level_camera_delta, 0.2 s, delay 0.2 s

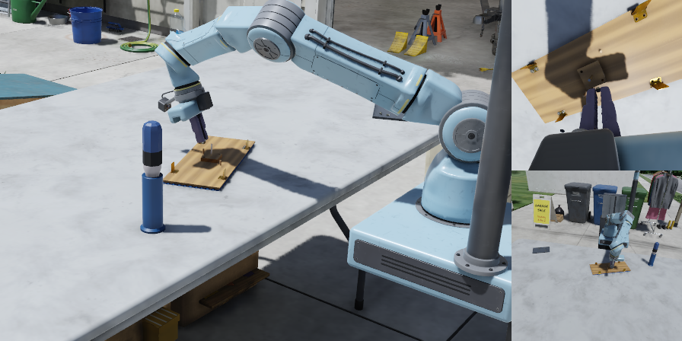R -99 614 1746, 31 94 -13, -43 1 -90, 6. Base. Camera 680, 1 37 93, 100 -4 0

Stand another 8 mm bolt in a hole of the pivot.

R497517498499499500495 B500500500
